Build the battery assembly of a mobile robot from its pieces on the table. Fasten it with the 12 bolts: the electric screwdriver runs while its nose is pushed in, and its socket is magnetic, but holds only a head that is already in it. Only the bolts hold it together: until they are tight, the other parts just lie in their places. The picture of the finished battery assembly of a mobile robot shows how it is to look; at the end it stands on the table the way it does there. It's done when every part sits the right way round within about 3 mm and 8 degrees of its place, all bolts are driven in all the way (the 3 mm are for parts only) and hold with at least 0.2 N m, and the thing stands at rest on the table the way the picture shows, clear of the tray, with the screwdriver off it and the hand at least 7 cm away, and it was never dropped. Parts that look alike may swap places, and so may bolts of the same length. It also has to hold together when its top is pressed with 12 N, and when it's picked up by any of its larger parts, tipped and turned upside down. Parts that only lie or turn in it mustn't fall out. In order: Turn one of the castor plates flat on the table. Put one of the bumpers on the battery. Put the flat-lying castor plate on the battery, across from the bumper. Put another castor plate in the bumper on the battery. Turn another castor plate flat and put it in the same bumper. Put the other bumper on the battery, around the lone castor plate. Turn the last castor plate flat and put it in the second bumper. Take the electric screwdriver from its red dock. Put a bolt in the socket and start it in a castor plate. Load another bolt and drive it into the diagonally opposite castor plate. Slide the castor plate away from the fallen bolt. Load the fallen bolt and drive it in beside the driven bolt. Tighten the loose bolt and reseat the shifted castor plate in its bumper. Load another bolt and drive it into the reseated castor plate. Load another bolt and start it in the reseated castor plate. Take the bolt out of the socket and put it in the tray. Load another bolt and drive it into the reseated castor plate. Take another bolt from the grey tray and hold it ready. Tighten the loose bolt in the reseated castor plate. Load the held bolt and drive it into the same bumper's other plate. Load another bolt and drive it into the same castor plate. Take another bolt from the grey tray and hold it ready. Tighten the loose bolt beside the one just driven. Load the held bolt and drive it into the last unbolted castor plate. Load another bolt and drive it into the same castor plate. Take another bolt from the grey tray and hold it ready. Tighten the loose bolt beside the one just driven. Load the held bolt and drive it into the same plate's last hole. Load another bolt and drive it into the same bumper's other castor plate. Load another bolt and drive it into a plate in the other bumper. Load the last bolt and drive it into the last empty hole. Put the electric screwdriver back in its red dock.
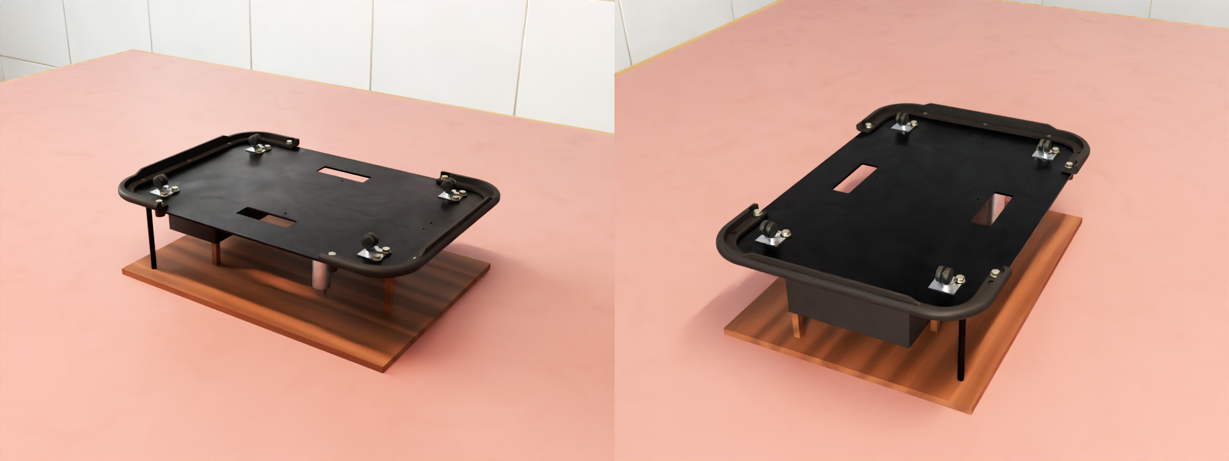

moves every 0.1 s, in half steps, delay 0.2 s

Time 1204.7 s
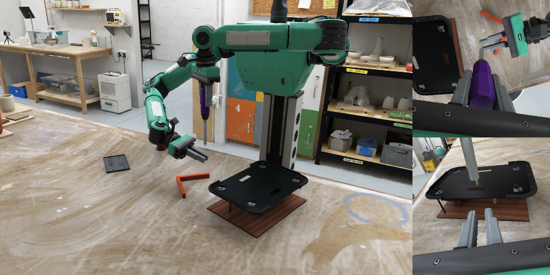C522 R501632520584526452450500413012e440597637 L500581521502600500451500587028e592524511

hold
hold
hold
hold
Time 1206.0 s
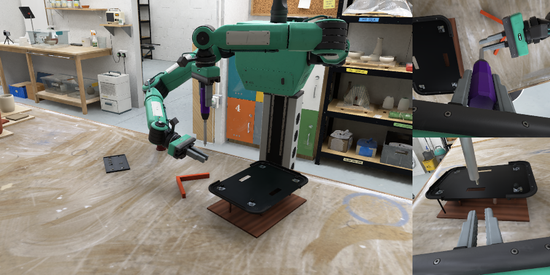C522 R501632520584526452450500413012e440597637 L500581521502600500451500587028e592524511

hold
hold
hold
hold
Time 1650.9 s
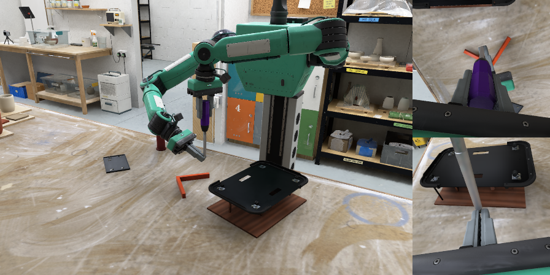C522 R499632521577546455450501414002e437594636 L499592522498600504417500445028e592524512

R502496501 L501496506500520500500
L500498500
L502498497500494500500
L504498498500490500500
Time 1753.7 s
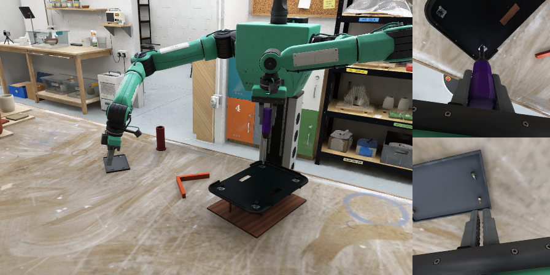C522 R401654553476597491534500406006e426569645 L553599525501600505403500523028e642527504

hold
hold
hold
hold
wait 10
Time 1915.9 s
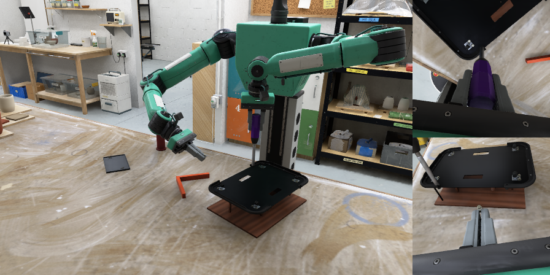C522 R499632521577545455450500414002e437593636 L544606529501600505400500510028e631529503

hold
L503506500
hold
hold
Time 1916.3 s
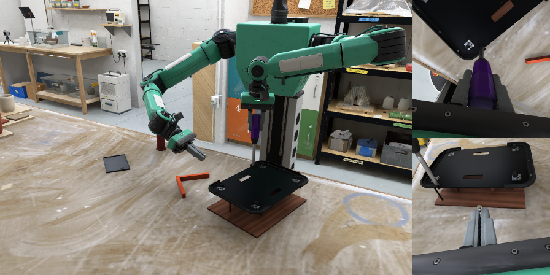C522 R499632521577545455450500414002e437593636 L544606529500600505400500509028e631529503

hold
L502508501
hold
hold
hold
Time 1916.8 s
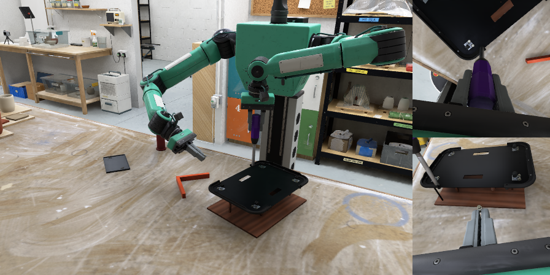C522 R499632521577545455449500414002e437593636 L544606529501600505400500510028e631529503

hold
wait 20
L503504500
L503502500
L502498501
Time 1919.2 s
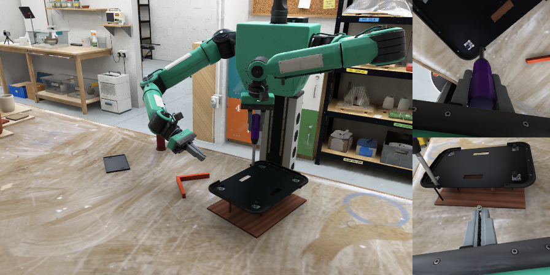C522 R499632521577545455449500414002e437593636 L544606529501600505400500510028e631529503

L502496501
L503494500
L503494500
L503490500
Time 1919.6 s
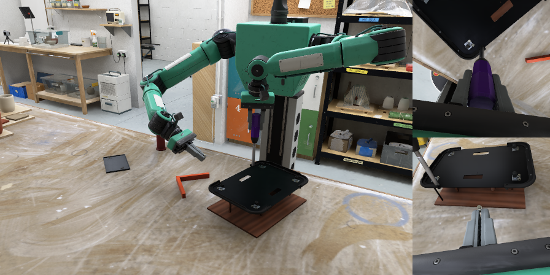C522 R499632521577545455450500414002e437593636 L544605529501600505400500510028e631529503

L502486501
L502482501
L500484503
L500486503
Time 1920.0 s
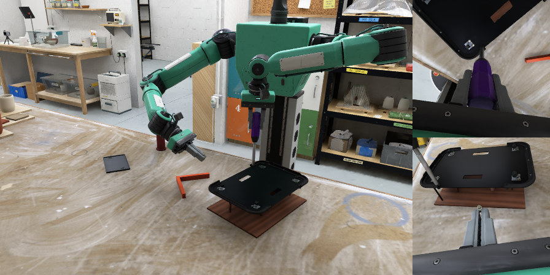C522 R499632521577545455449500414002e437593637 L544604528500600505400500510028e632529503

L502486501
L503486502
L503486502
L503486502
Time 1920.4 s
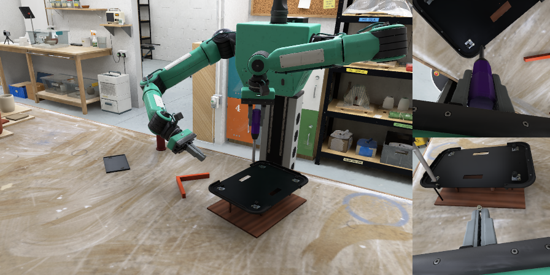C522 R499632521577545455450500414002e437593636 L544601529500600504400500510028e632527503

L502488501
L502488501
L500488500
L502486501
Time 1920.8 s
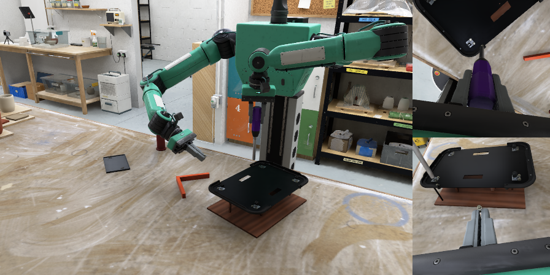C522 R499632521577545455450500414002e437593636 L544599529501600504400500510028e633526503

R502498501 L502486501
L502488501
L502492501
hold
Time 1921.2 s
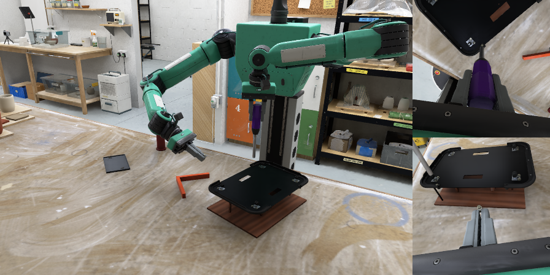C522 R499632521577545455450500414002e437593636 L544597528500600504400500510028e633525504

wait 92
L500496503
L493494502
L486494502500498500500
L471492499
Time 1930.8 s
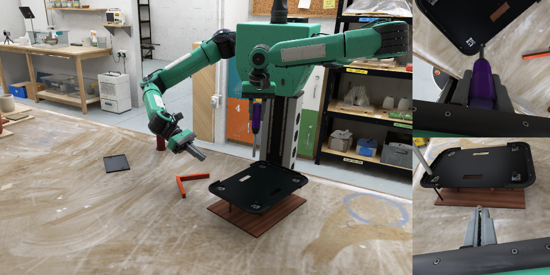C522 R499632521577545455450500414002e437593636 L544596529500600504400500510028e633525504

L454488495
L435482494500498500500
L420480493
L409474492499496502500
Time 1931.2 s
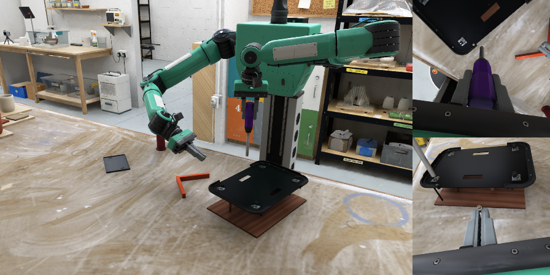C522 R499632521577545455449500414002e437593636 L536595528501600505400500509028e627524504

L403472490
L407474491499496502500e413494523
L414478491
L430480490499498502500
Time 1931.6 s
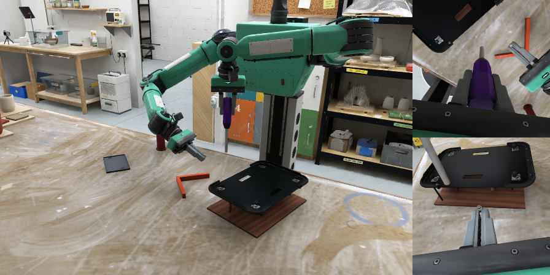C522 R499632521577545455449500414002e437593636 L516590525501600505400500506028e609523506

L449482492
L468486493
L482490497499498502500
L493494500
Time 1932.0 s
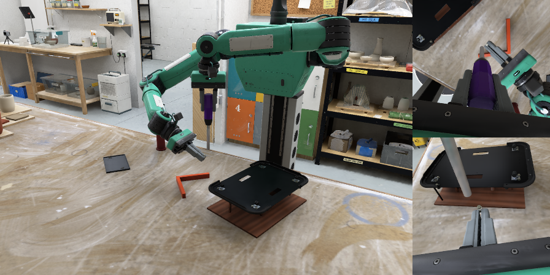C522 R499632521577545455449500414002e437593637 L501586523500600505400500505028e595523511

hold
hold
hold
hold
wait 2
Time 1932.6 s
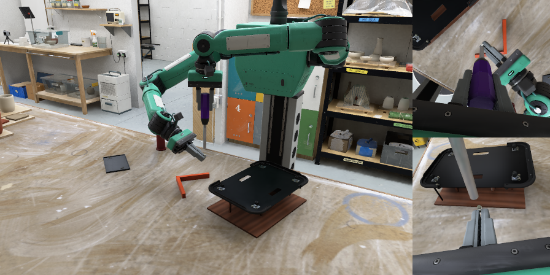C522 R499632521577545455449500414002e437593637 L499586523500600504400500504028e592523512

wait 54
L503500500
L503506500
L503512500
L502514501
L502516501
L503512500
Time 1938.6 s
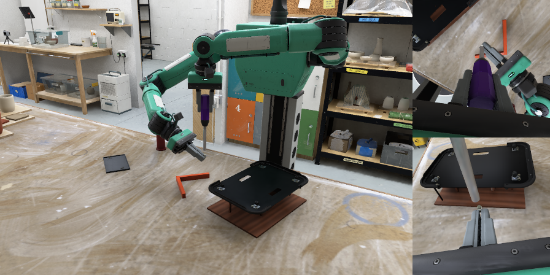C522 R499632521577545455449500414002e437593637 L499588522500600504400500504028e592524512

L503504500
L504500501
L503498500
L503498500
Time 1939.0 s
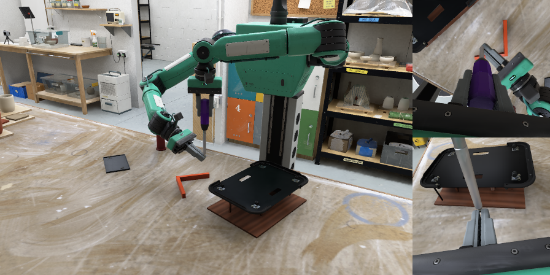C522 R499632521577545455449500414002e437593637 L499591522500600504400500504028e592525511

L506498502500498500500
L505498504500496500500
L503496502500494500500
L500496503501492498500
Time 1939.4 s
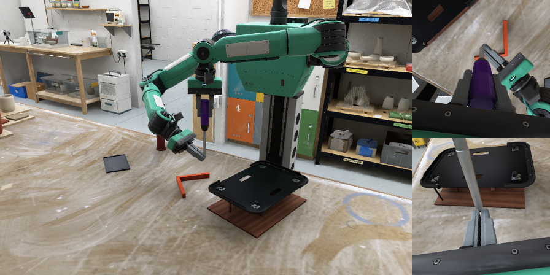C522 R499632521577545455450500414002e437593637 L499591522500600504400500504028e592526511

L500498500500492500500
L503498500
L507498500502504501500
L508498503502512501500
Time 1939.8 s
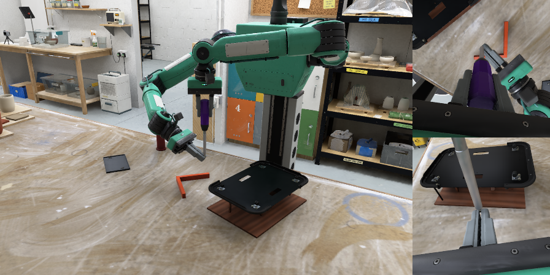C522 R499632521577545455450500414002e437593637 L499592522500600504400500498028e591525512

L504498505500518500500
L501498506501516498500
L502498501501502498500
L506498499502492501500
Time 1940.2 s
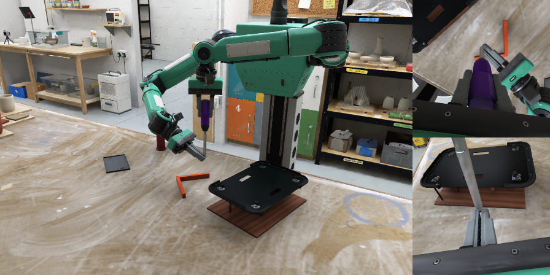C522 R499632521577545455450500414002e437593636 L500592522500600504400500506028e592526511

L507498500502492501500
hold
L502496504
hold
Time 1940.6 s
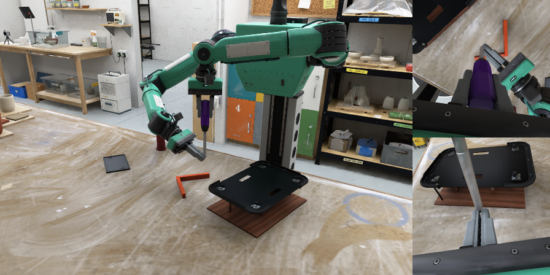C522 R499632521577545455450500414002e437593636 L500592522499600504400499504028e592526511

hold
hold
hold
hold
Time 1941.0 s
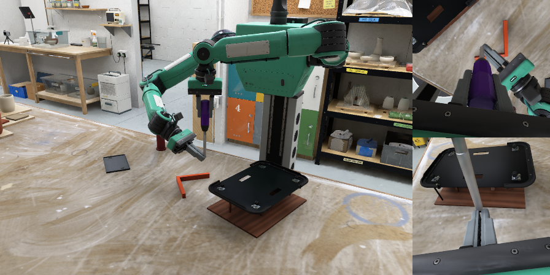C522 R499632521577545455450500414002e437593637 L499592522500600504400500504028e592526511

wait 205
R503498500500500500514
R503498500500500500509
hold
hold
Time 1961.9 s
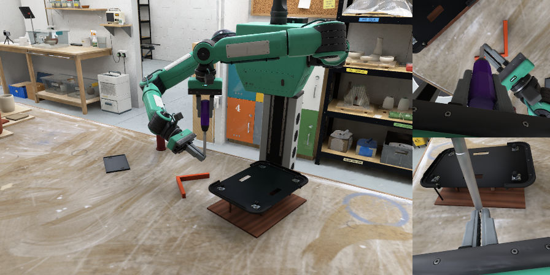C522 R499632521577545455450500414014e437593636 L499592523500600504400500504028e592526511

L504496501
R498496503 L506492499
R491494506502502501500 L511490498
R482494511502506504500 L524490495
R470496517505512506497 L538490489
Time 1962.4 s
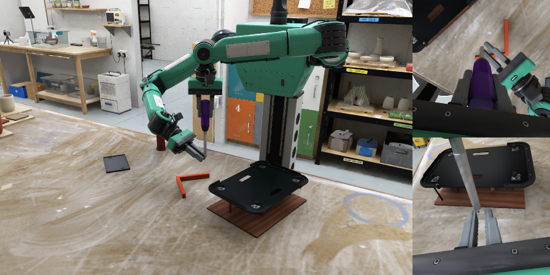C522 R498632521577545455450500414011e437593637 L500592522500600505400500504028e592526511

R454500525510522510500 L553490479
R440504530512530514500 L567492473
R425512537517540517500e465438551 L585498469
R415518544523548519500 L599504467
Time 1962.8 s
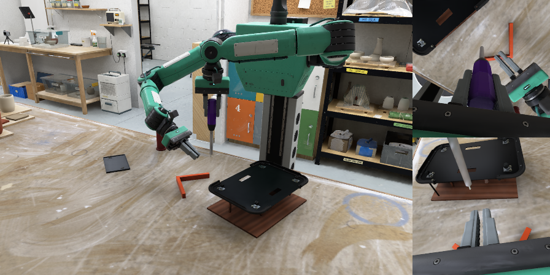C522 R491631525570551450441502419006e433589642 L507590520500600504400500504028e599525509

R413518547526552519500 L605504466e596500484
R414518549529552519500 L605504466
R411516546531554515500 L602506466
R408514544532556514500 L603510465
